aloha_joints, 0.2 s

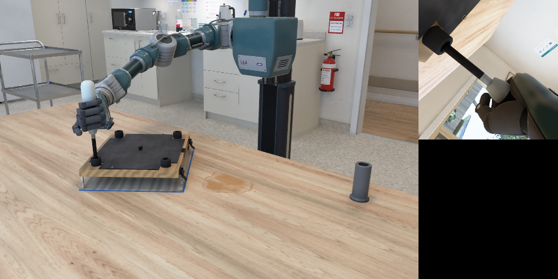R joints 86 3 -120 28 -129 -16 147, 884 41 184, 100 1 -10, -3 99 -14, 0, tips 35 64 102, 20 38 67, 6 37 67, -9 33 63, -22 32 59. Torso joints 614. Base. Camera 1328 962 472, -68 -66 -32, -69 72 -1
[1.503, 0.046, -2.089, 0.490, -2.254, -0.286, 2.573, 0.00, 0.035, 0.064, 0.102, 0.020, 0.038, 0.067, 0.006, 0.037, 0.067, -0.009, 0.033, 0.063, -0.022, 0.032, 0.059, 0.614, 0.000, 0.000, 0.000]

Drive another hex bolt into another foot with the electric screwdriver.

[1.505, 0.057, -2.080, 0.506, -2.249, -0.280, 2.563, 0.00, 0.034, 0.065, 0.102, 0.021, 0.046, 0.057, 0.005, 0.045, 0.061, -0.009, 0.042, 0.055, -0.022, 0.040, 0.049, 0.614, 0.000, 0.000, 0.000]
